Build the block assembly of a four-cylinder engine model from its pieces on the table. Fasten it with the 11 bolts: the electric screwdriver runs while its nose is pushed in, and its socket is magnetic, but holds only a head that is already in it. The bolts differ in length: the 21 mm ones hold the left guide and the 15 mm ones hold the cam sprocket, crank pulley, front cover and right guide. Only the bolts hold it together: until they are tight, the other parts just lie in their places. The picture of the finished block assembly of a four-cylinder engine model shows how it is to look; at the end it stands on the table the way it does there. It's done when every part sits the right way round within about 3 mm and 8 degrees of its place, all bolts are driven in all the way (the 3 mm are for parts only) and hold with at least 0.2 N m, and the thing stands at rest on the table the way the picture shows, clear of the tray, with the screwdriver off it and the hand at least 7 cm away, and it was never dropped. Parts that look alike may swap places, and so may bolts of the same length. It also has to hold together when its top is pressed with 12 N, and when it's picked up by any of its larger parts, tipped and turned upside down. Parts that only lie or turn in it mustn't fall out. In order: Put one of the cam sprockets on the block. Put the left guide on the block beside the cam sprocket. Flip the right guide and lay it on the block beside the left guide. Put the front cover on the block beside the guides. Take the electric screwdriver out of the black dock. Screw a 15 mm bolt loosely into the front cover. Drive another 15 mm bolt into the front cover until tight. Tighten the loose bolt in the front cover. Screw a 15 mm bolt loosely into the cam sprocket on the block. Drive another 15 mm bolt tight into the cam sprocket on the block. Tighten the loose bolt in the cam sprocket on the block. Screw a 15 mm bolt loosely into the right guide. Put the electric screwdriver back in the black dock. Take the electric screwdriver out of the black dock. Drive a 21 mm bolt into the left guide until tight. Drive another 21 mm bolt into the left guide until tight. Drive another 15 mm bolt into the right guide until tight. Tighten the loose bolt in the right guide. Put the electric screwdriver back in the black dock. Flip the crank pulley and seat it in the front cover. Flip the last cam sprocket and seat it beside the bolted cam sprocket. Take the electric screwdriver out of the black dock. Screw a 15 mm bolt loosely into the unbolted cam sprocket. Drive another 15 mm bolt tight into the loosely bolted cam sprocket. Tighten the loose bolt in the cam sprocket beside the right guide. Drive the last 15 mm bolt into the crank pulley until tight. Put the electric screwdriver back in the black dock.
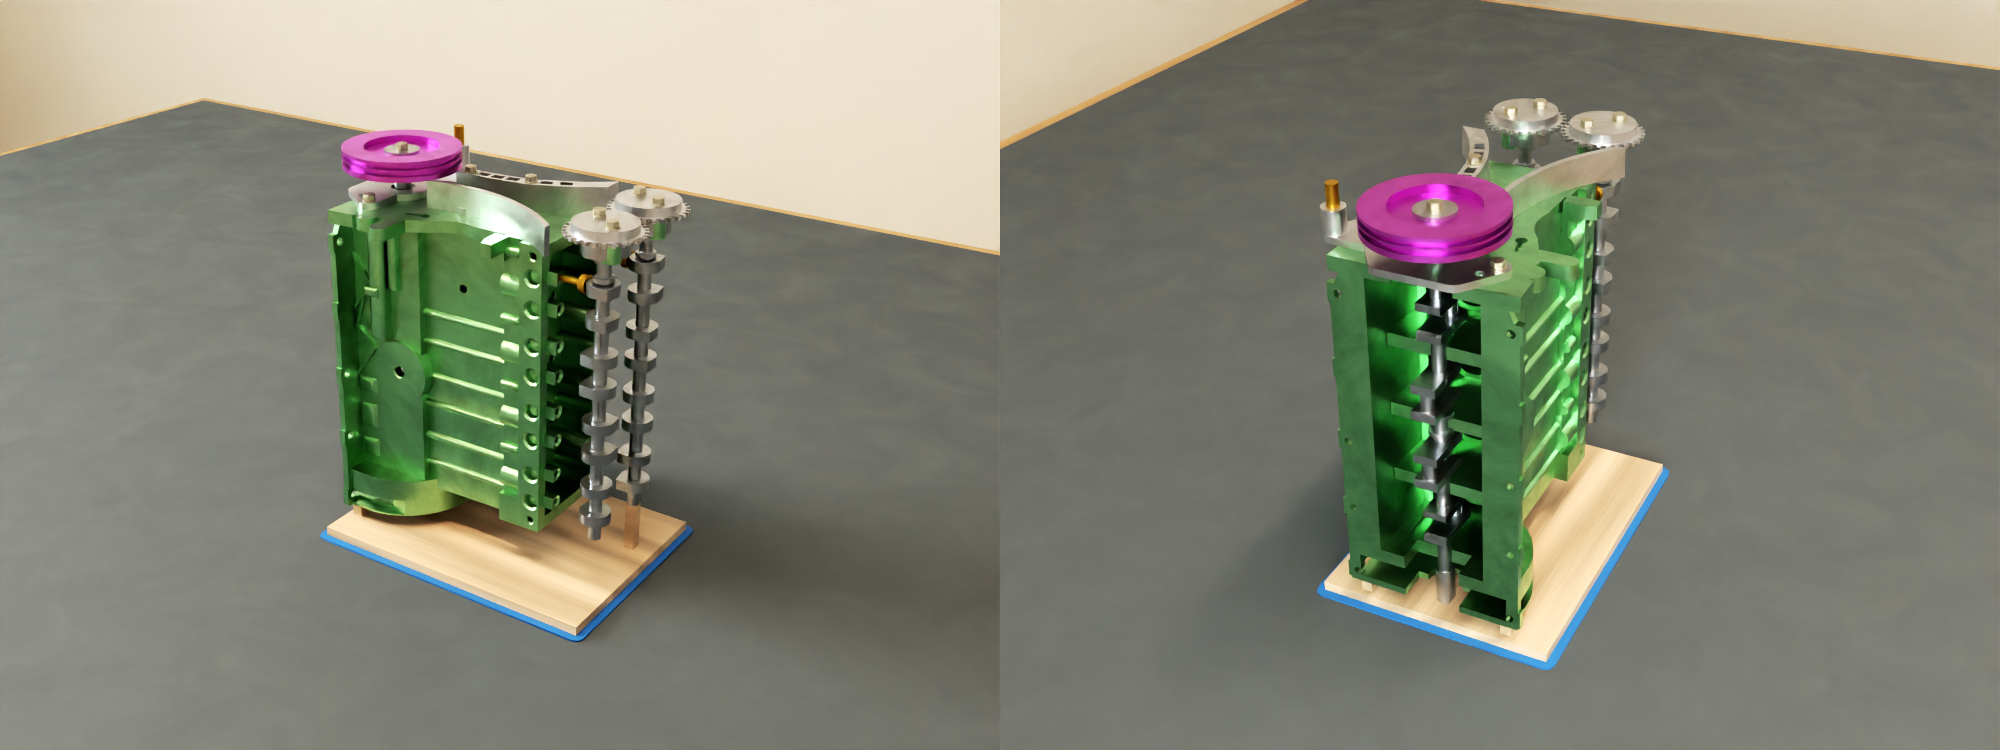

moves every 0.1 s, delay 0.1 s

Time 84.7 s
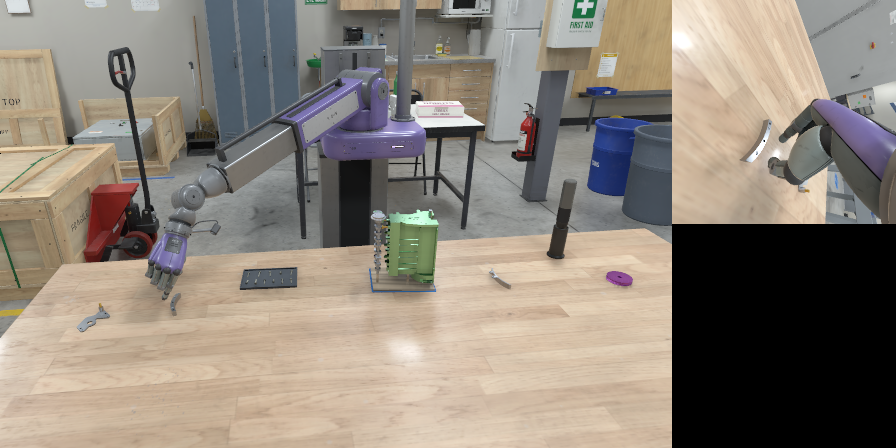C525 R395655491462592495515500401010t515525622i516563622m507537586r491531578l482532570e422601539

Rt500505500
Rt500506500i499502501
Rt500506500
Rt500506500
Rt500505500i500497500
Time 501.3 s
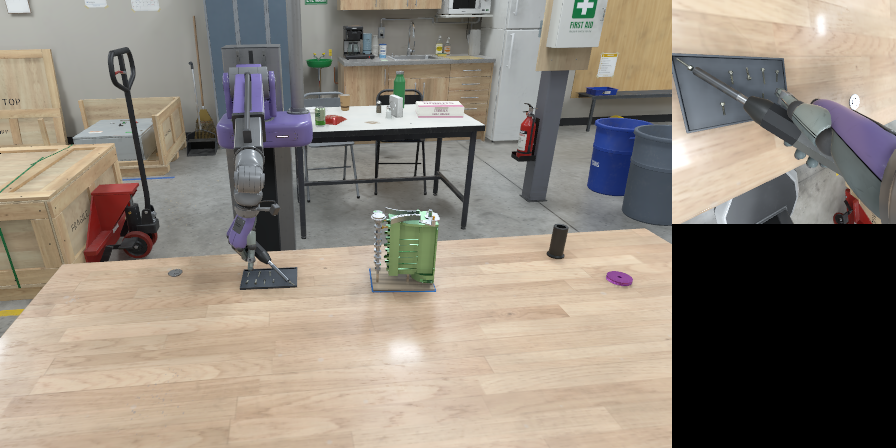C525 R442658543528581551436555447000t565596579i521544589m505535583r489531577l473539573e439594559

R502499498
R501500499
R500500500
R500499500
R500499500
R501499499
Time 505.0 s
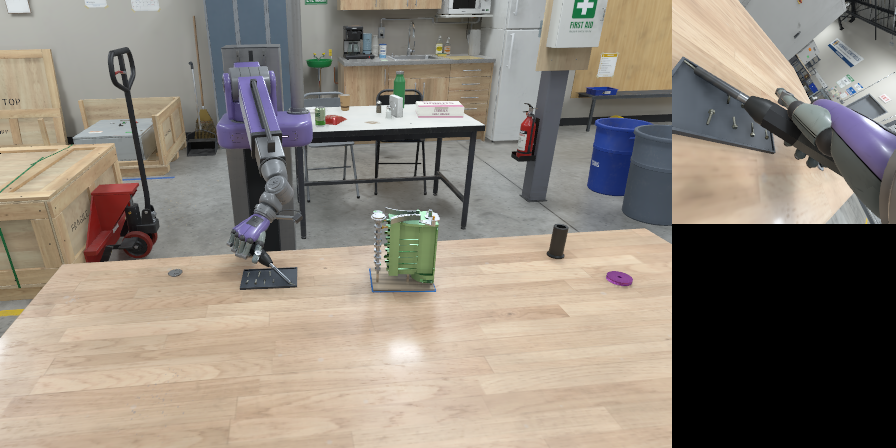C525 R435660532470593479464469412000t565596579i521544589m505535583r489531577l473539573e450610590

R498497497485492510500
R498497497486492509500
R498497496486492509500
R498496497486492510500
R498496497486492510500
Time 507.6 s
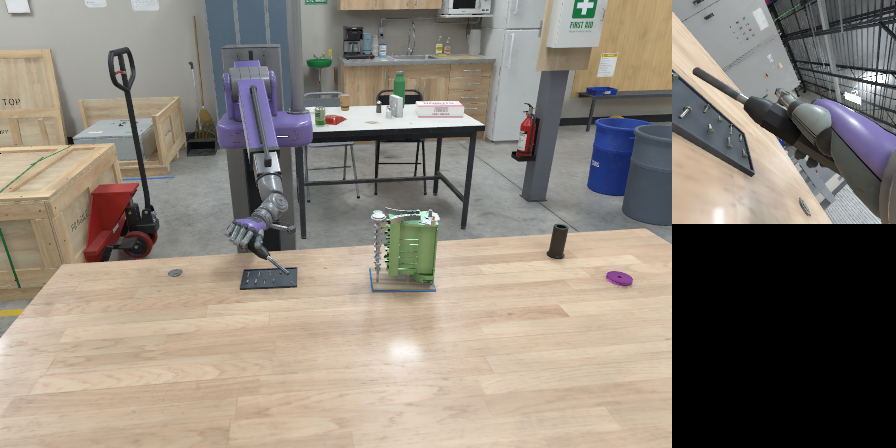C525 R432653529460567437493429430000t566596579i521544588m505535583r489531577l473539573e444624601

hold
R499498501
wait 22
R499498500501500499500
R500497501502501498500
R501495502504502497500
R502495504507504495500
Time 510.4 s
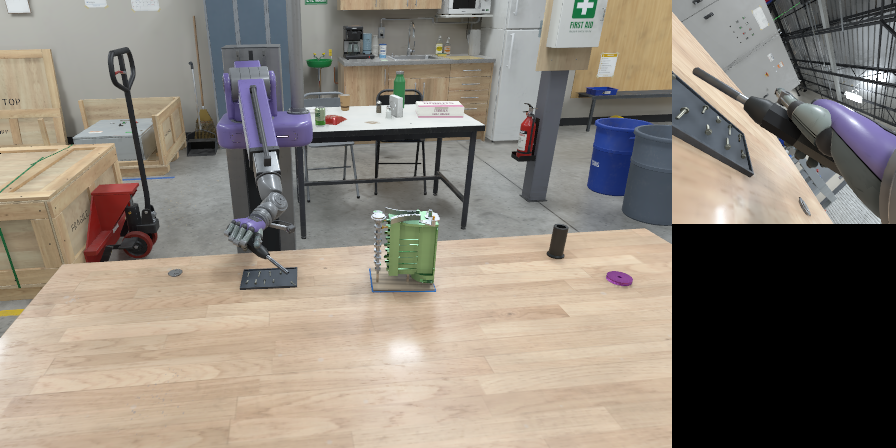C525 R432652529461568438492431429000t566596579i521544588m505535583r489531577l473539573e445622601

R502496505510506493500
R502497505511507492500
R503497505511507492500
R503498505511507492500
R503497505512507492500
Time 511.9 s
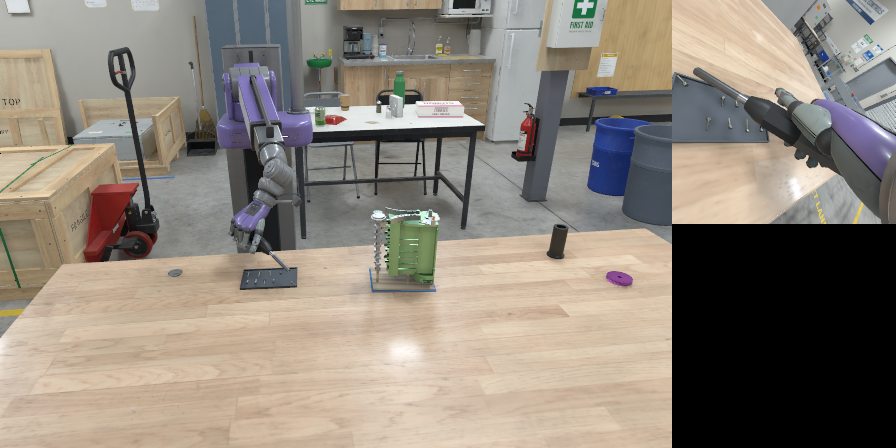C525 R438653539487599504443496418000t566596579i521544588m505535583r489531577l473539573e450596583

R502498506515509490500
R502499506515509490500
R502500506514509490500
R502500506514509489500
R502499506514508490500
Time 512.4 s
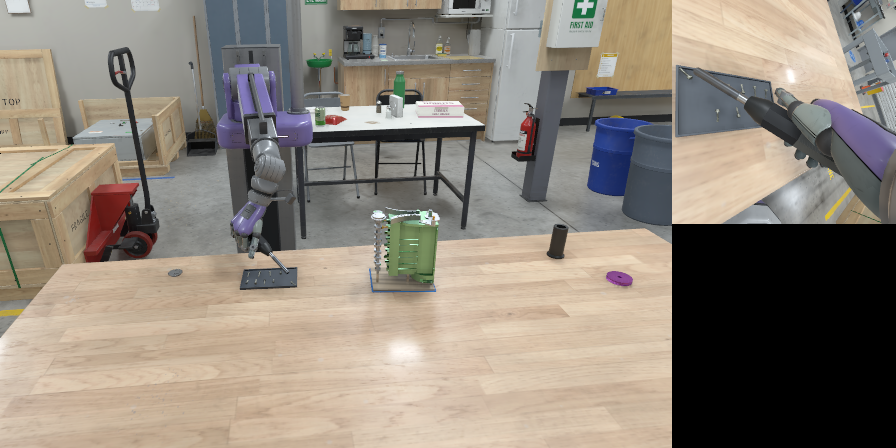C525 R440654543507595529434527430000t566596579i521544588m505535583r489531577l473539573e446591572

R501499505513508491500
R501502503509506494500
R500507501
R500507500501501499500
R499503500
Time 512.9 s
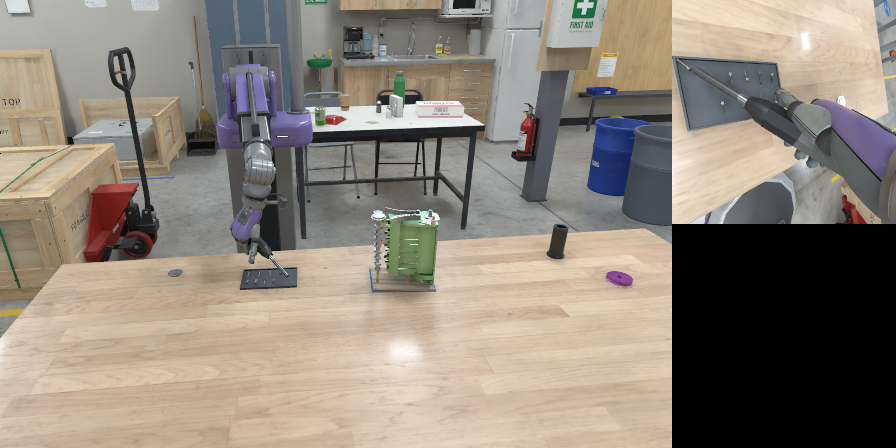C525 R442656545521588543432544442000t565596579i521544588m505535583r489531577l473539573e444592566

hold
hold
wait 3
R500498501499500500500
hold
hold
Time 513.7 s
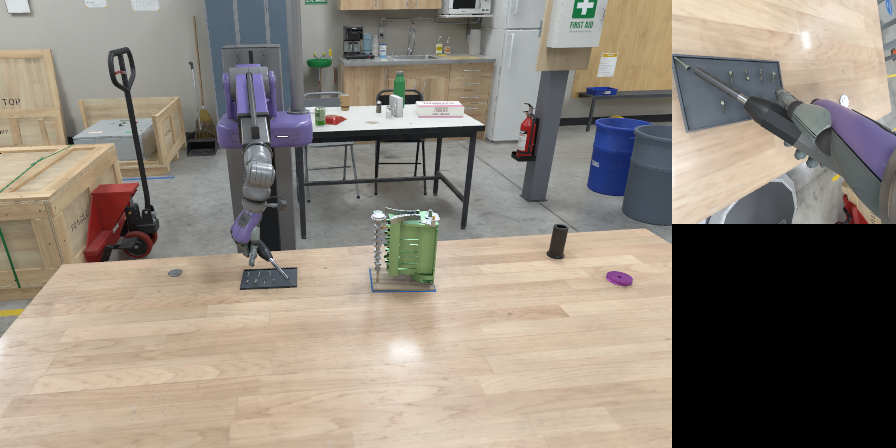C525 R442657545521588543431544442000t565596579i521544588m505535583r489531577l473539573e444593566

hold
hold
R499498500
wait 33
R500499501
R503502502499502500500
R506504503499504500500
R505503502
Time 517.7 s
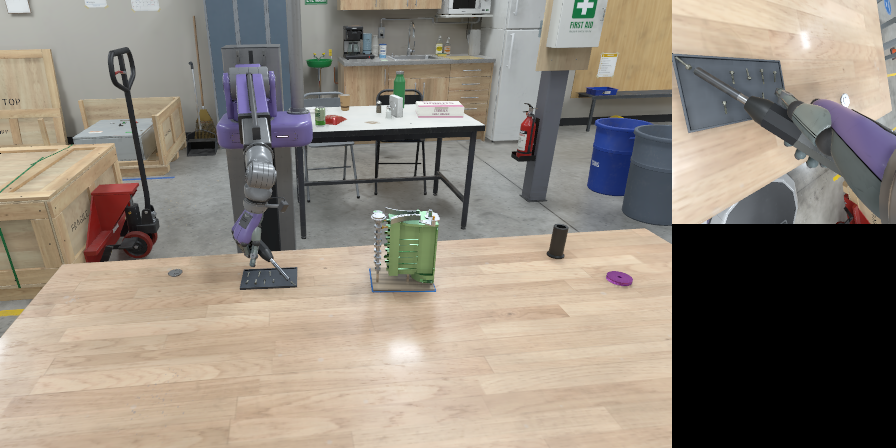C525 R444658545522588542430544444000t565596579i521544588m505535583r489531577l473539573e445594566

R503501500
hold
R501500499
R501499499
R501499499
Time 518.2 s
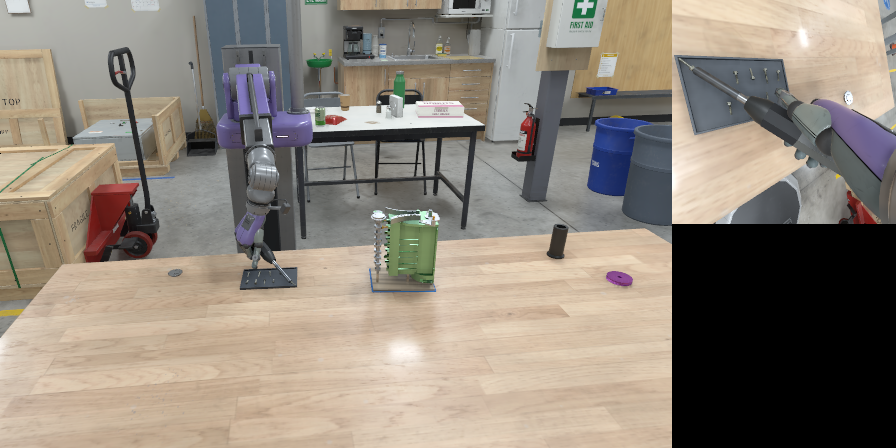C525 R445659545523588541430544444000t566596579i521544588m505535582r489531577l473539573e446595566

R501498499
hold
R501498500
hold
hold
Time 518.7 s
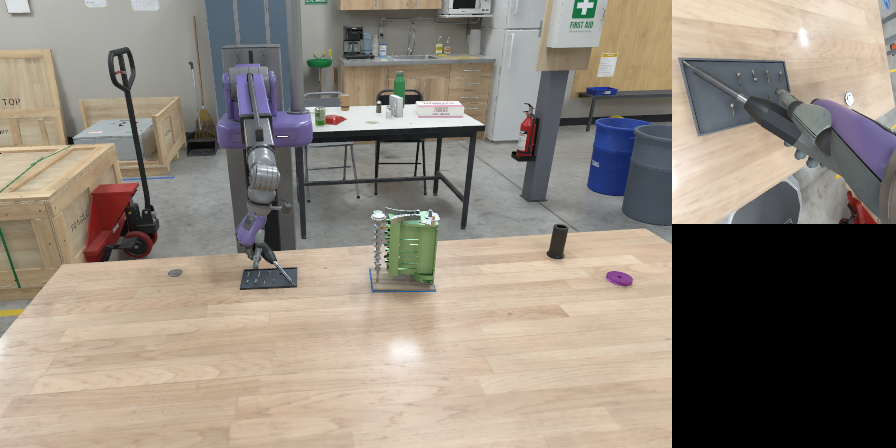C525 R446659544523588541430544444000t565596579i521544588m505535582r489531577l473539573e446595566

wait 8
R500498500500500501500
R498498499497497504500
R496499498492494508500
R495501497489492511500
R496501496488491511500
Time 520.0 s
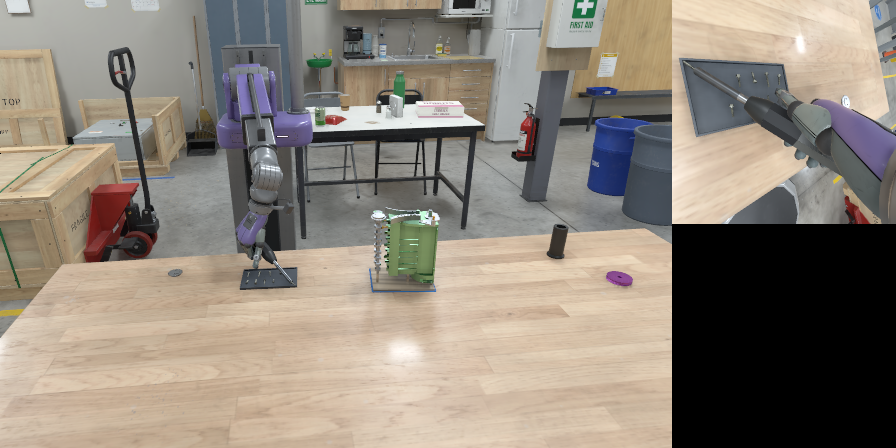C525 R445659543515592536430535438000t565596579i521544588m505535582r489531577l473539573e449596570

R496500496487491511500
R496500497487491511500
R496500497487491512500
R496499496487491512500
R496499496487492511500
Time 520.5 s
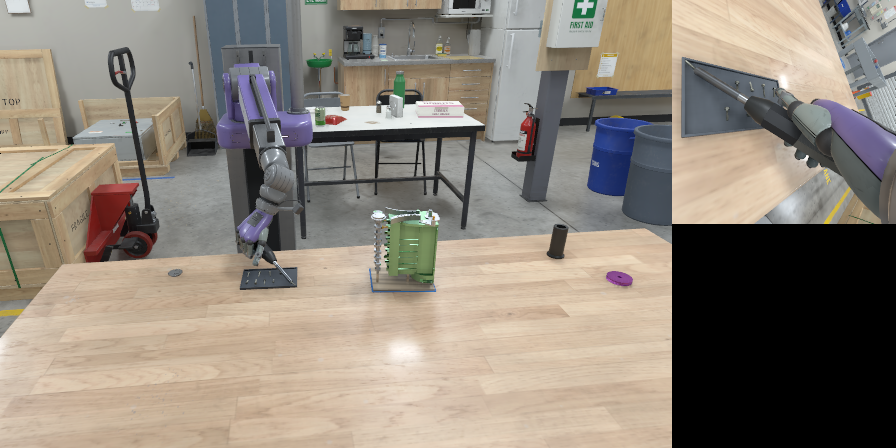C525 R442660541493598516436508424000t565596579i521544588m505535582r489531577l473539573e454600580

R496499496487491511500
R496499496487491511500
R496498496487492511500
R496498496487492511500r500499495
R496498496487492511500
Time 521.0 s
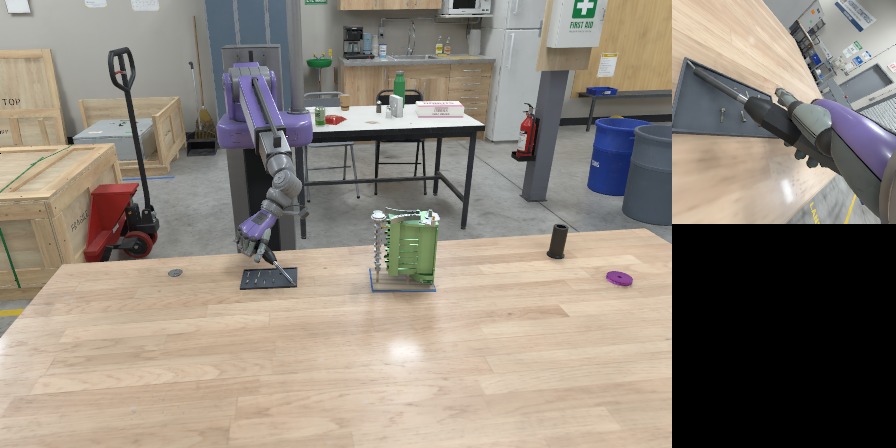C525 R439660538473596493449479417000t565596579i521544588m505535582r489531577l473539573e456608589

R496497496487492511500
R497497496487492511500
R498497497487492511500
R498497497487492511500
R498497497487492511500
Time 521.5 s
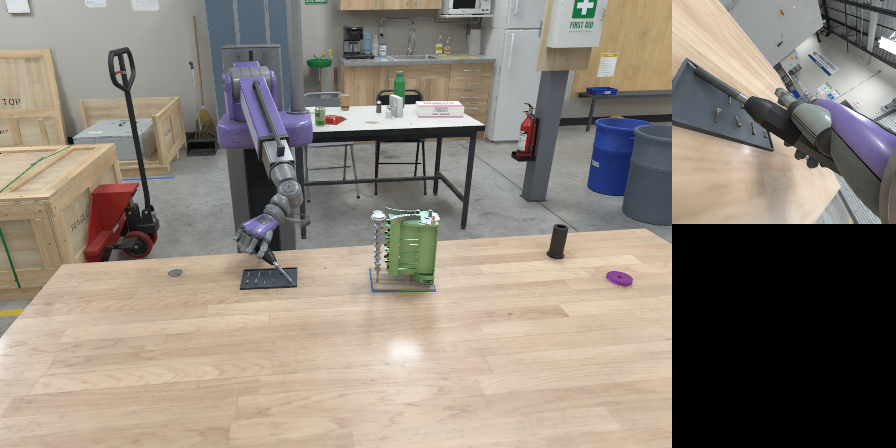C525 R437659534458585468467453418000t565596579i521544588m505535582r489531577l473539573e456617596

R498497496487492511500
R498496496487492511500l500499498
R498496497487492511500
R498496498488492511500
R498496498488492511500m500499494
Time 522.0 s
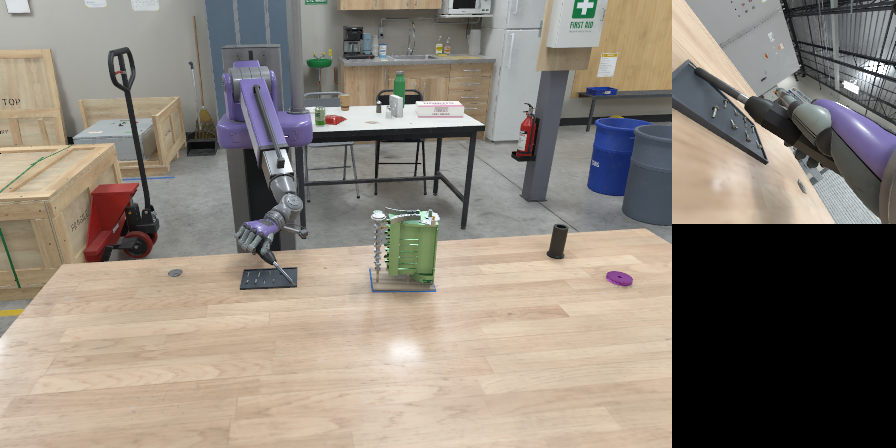C525 R436657532450568447486433427000t565596579i521543588m505534582r489531576l473538572e454626600

R498498499490495507500
R498502500494498501500
R498504501497499497500
R499504501497500497500
hold
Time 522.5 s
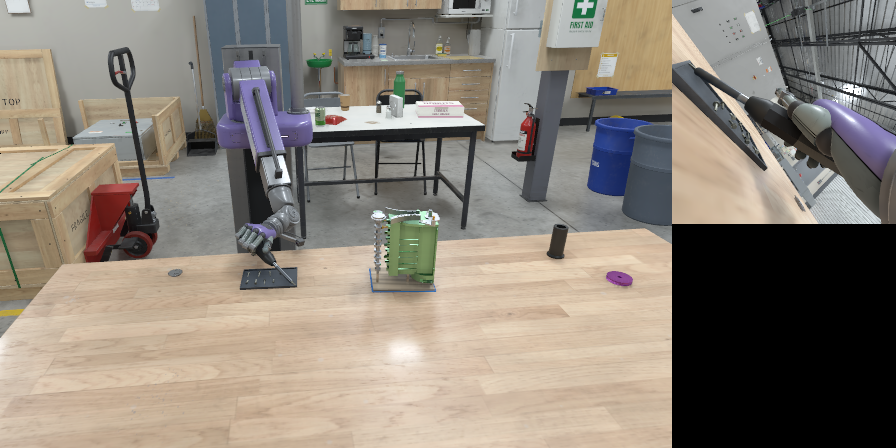C525 R436657531449556434497423437000t565596579i521543588m505534582r489531576l473538572e452634602

hold
hold
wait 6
R499498501
R498494502
R496489504
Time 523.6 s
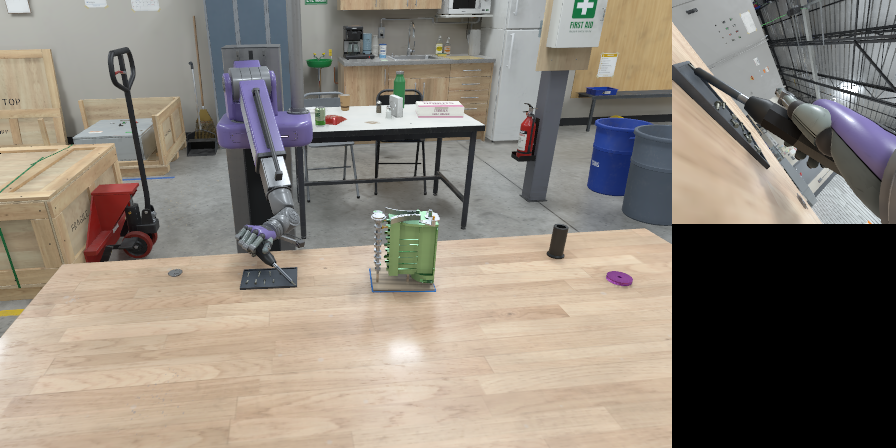C525 R435657531450555433496421438000t565596579i521543588m505534582r489531576l473538572e452635602

R495484505
R495482505501500499500i500498495
R497487503
hold
hold
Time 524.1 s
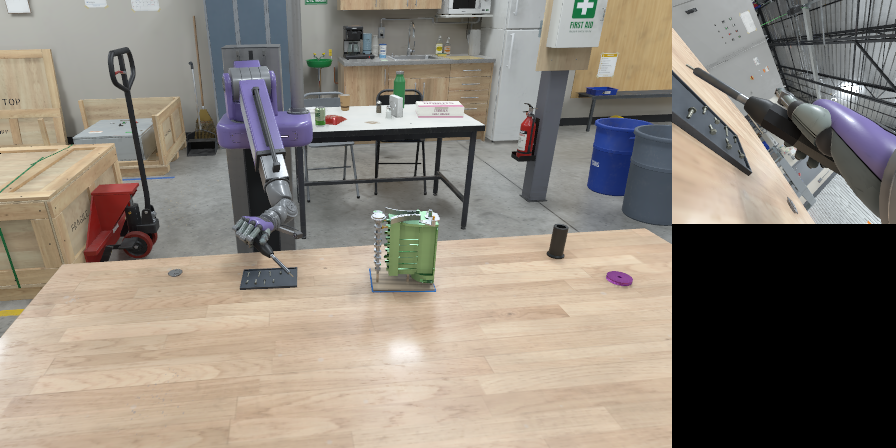C525 R434651532450556434496422438000t566596579i521543588m505534582r489531576l473538572e450629604

hold
hold
hold
hold
hold
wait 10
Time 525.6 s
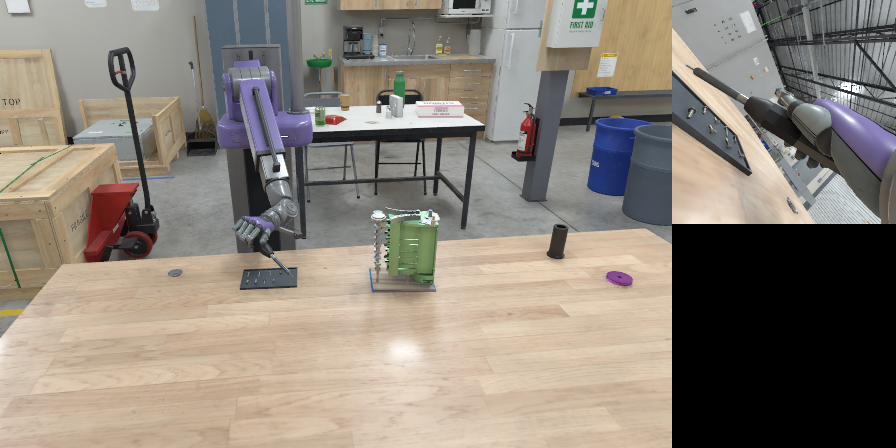C525 R434651532450556434496422438000t566596579i521543588m505534582r489531576l473538572e450629604

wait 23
R501495500501500500500
R505490496502499501500
R511483492505498503500
R517478487507497506500
R523473484509497508500
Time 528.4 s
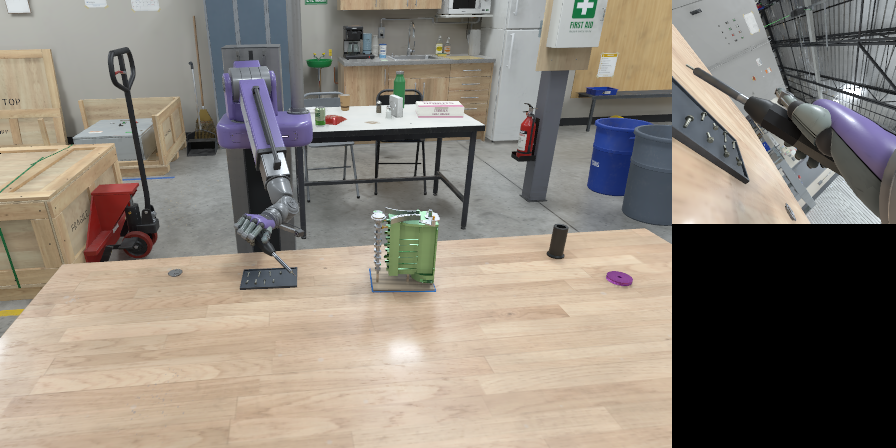C525 R436648531449556435498424435000t566596579i521543588m505534582r489531576l473538572e452626602

R528469480510496509500
R529467479510495508500
R529466479510494508500
R530466481510494508500
R530465481509494508500
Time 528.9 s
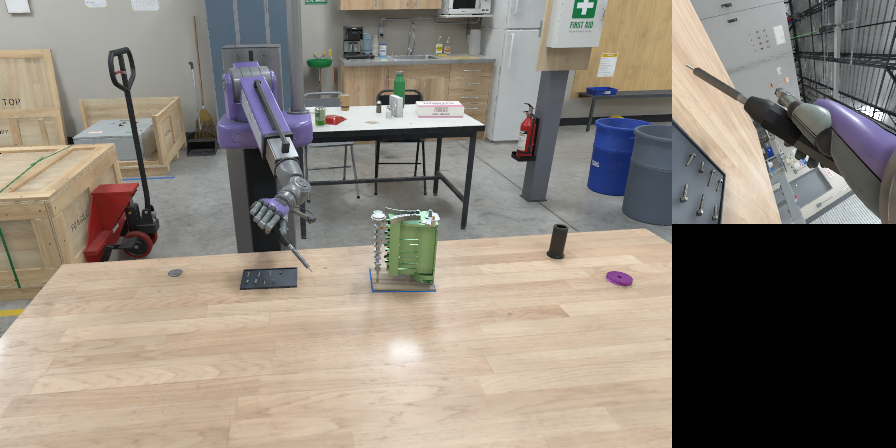C525 R451633520444559441516438423000t566596579i521543588m505534582r489531576l473538572e463606592

R529465481508493508500
R528465481507493508500
R528464482507493509500
R529464483507493509500
R530464484506493509500
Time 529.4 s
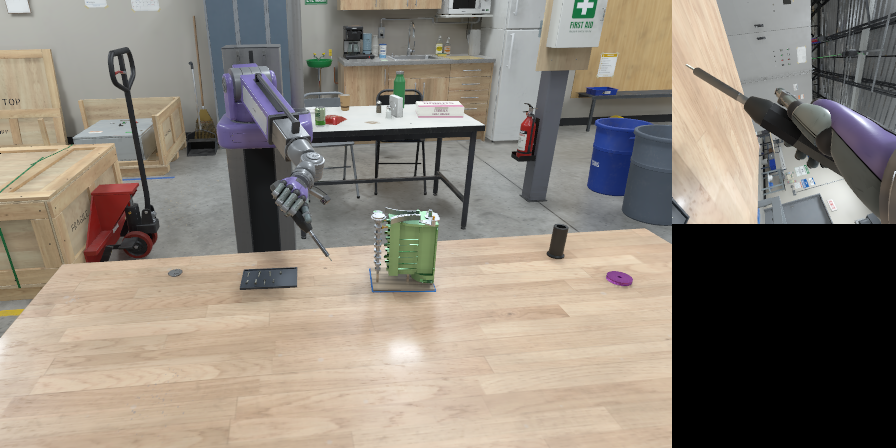C525 R466616510441558444533453418000t566596579i521543588m505534582r489531576l473538572e474589583

R530462484506493510500
R530460484506493511500
R530461485505492511500
R530462487505492511500
R530463488505492512500
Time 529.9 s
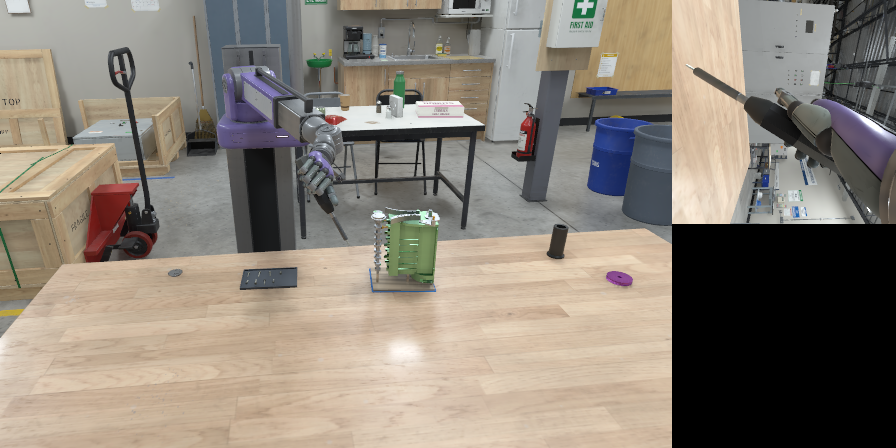C525 R481597502437552442550470419000t566596579i521543588m505534582r489531576l473538572e485573574

R531462490506492513500
R532463492507492514500
R532465495507492513500
R535468497508492513500
R536474500509491513500
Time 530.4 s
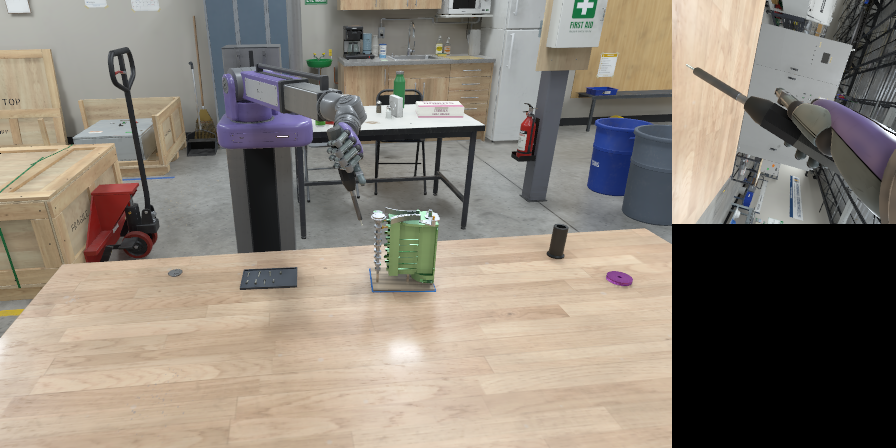C525 R498580497434543439565493425000t566596579i521543588m505534582r489531576l473538572e499556569

R539482502511491512500
R537490504511491509500
R531498505510493506500
R520504505507495503500
R509510503
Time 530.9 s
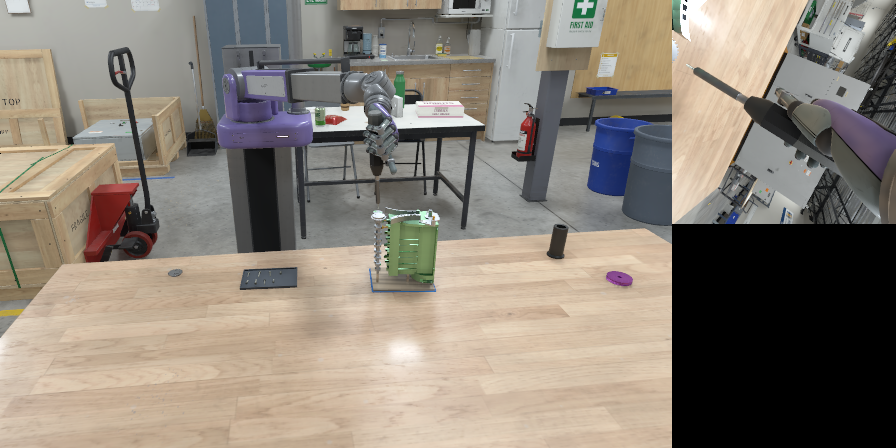C525 R515575498435542437574517435000t566596579i521543588m505534582r489531576l473538572e512548566

R502511501
R499506501
hold
hold
hold
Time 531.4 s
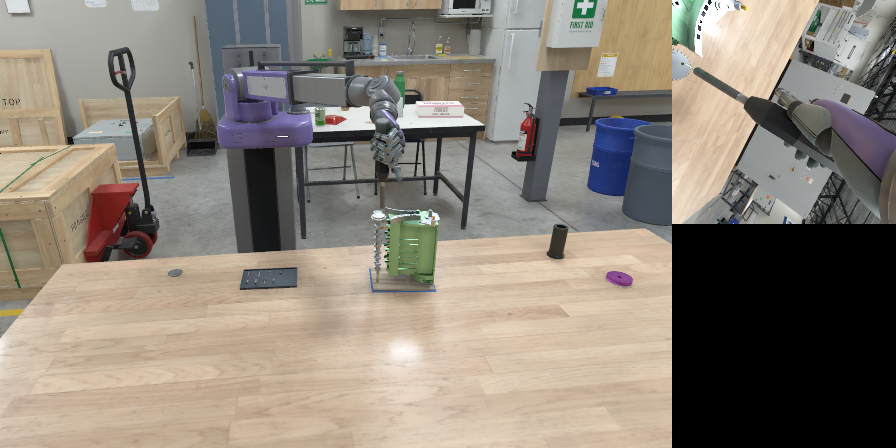C525 R517579498435543437575518436000t566596579i521543588m505534582r489531576l473538572e513550566

R499498501501500500500
hold
hold
hold
hold
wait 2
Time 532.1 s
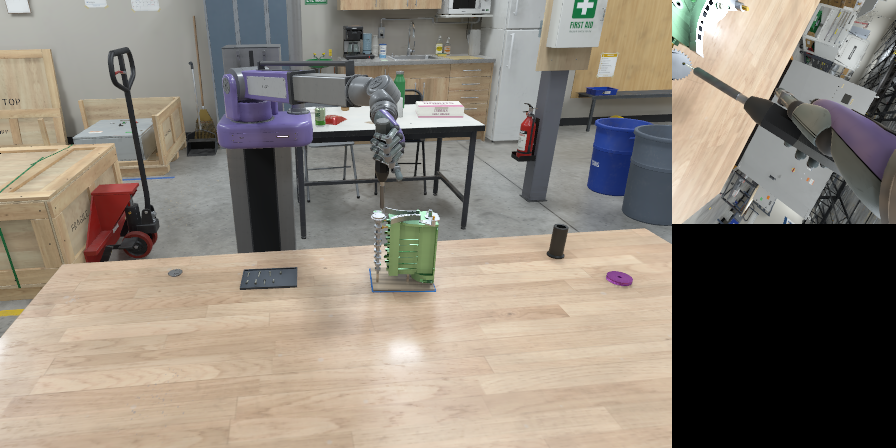C525 R517579498435543437575519436000t566596579i521543588m505534582r489531576l473538572e513550566

hold
hold
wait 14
R499499501
R499501502
R499503502
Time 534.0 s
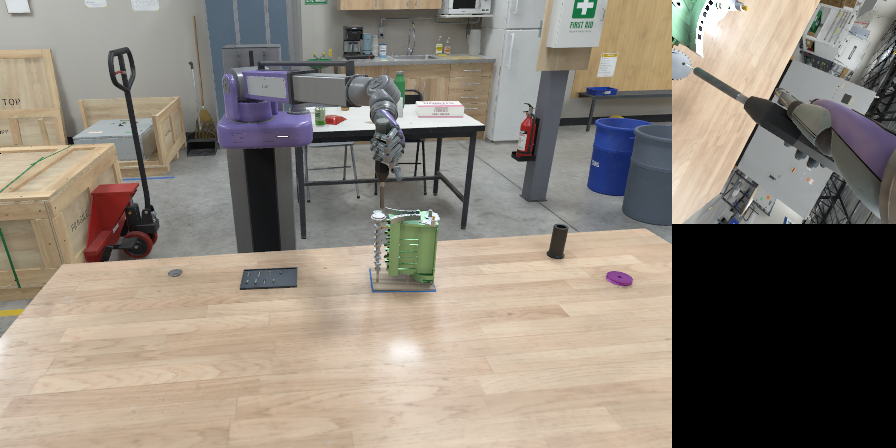C525 R517579498435543437575519436000t566596579i521543588m505534582r489531576l473538572e513551566

hold
R499500502
R499499501
hold
R498499500
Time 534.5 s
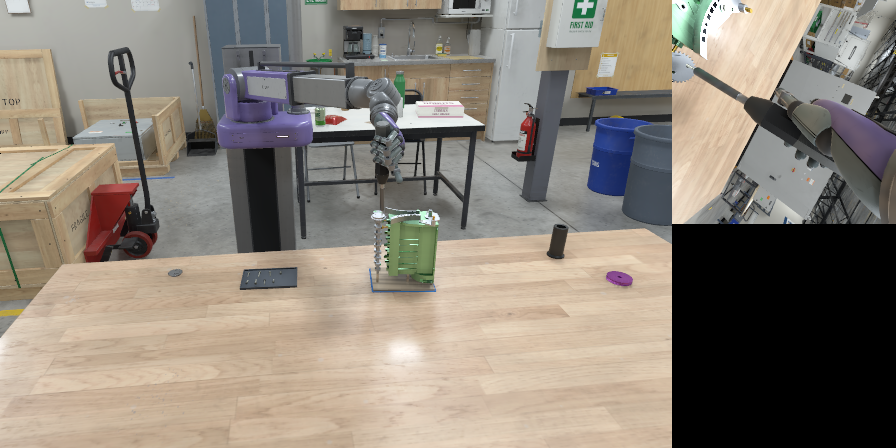C525 R517580498435543437575519436000t566596579i521543588m505534582r489531576l473538572e513552566

R498499500
hold
R499499500
hold
R499499500
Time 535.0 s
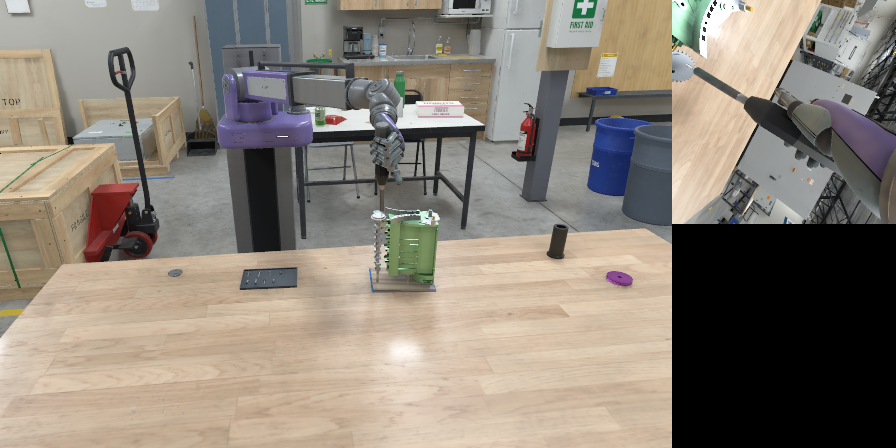C525 R517581498435543437575519436000t566596579i521543588m505534582r489531576l473538572e513552566

hold
R498499500
hold
hold
R499498502
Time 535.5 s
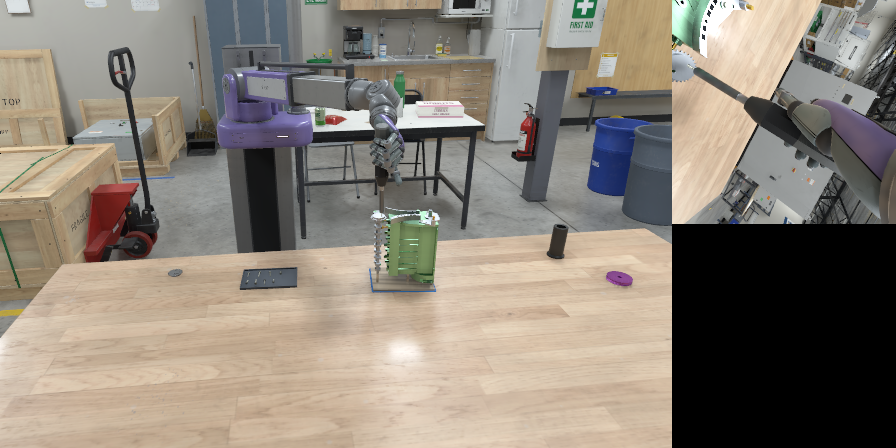C525 R517581497435543437575519436000t566596579i521543588m505534582r489531576l473538572e512553565

R499499503
hold
hold
R500498502
hold
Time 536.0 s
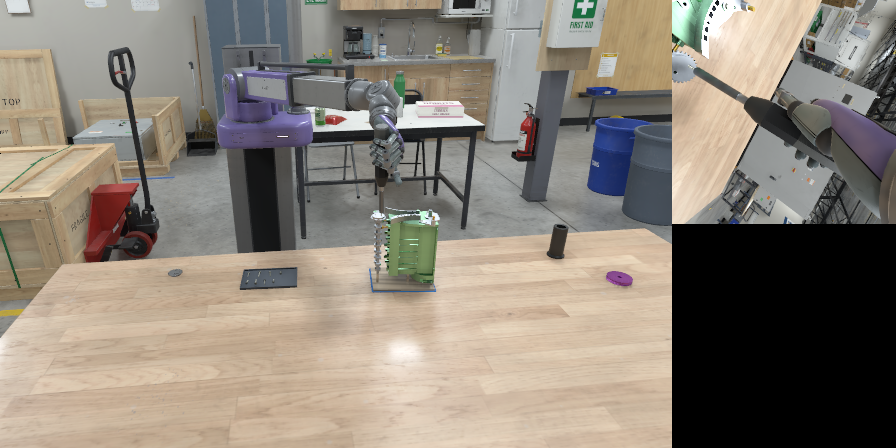C525 R517582497435543437575519436000t566596579i521543588m505534582r489531576l473538572e512553566

hold
hold
hold
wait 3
R499497504498499500500
R500497506496499500500
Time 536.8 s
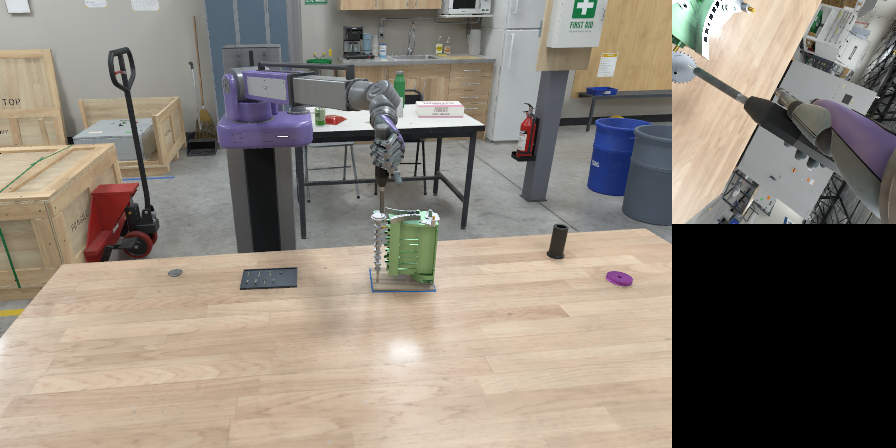C525 R517582498435542437575519436000t566596579i521543588m505534582r489531576l473538572e513553566

R500497508495499500500
R500496507495500500500
R500496507495500500500
R500497507496500501500
R500497508496500501500
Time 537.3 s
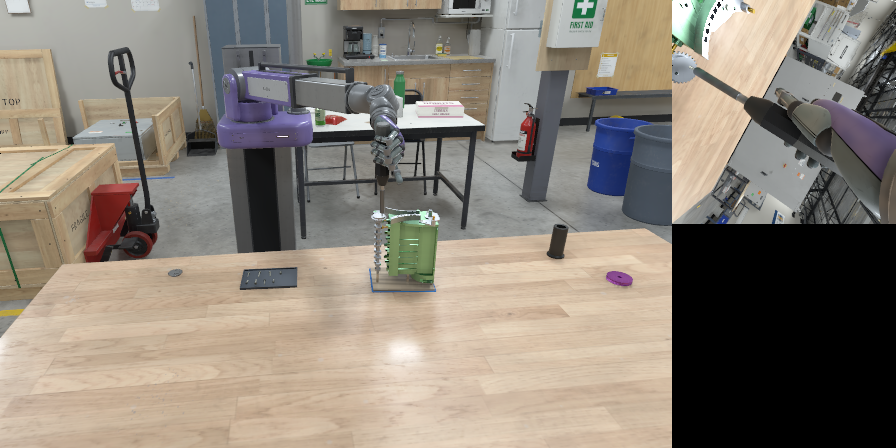C525 R518581501435535432575514436000t566596579i521543588m505534582r489531576l473538572e513556571

R500498508496500500500
R500498508495500500500
R500498507496500500500
R500498505
R499499503
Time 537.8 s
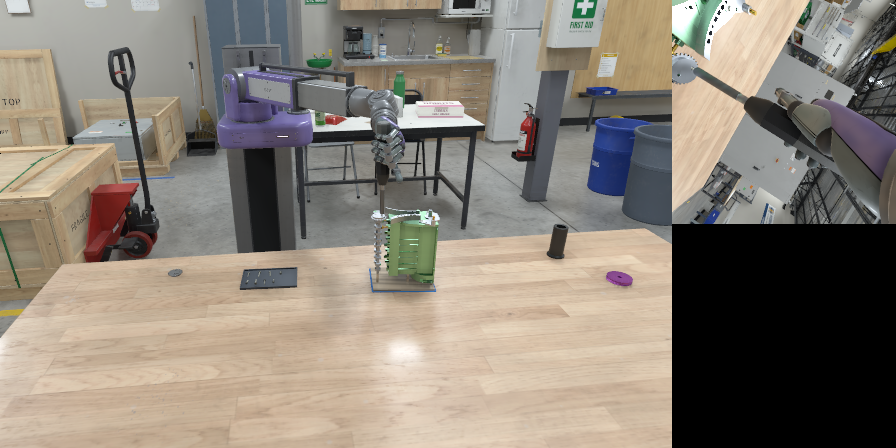C525 R518580504435530430575510435000t566596579i521543588m505534582r489531576l473538572e513559576

R499500501500500500500
R499498501
hold
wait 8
R499498500500501500500
hold
